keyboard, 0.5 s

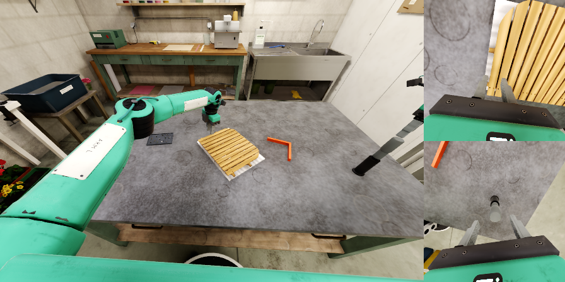R 715 332 400, 1 100 0, 89 0 46, 70. L -10 518 630, -4 100 -3, 55 0 -84, 30. Base. Camera 593, 0 69 72, 100 0 0

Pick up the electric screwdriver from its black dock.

R> d2 f68 s3
